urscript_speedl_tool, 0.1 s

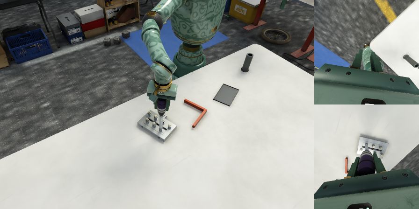R 21 719 643, -1 100 1, -98 -1 20, 37. L 785 644 1426, 0 100 0, -41 0 -91, 24. Base. Camera 911, 0 74 67, 100 0 0

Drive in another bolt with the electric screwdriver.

speedl(in_tool([0.001, 0.007, 0.006, 0.00, 0.00, 0.00]), a=5) # right
rq_move(192) # right
speedl(in_tool([0.000, 0.000, 0.000, 0.00, 0.00, 0.00]), a=5) # left
rq_move(199) # left
set_base([0.000, 0.000, 0.00])
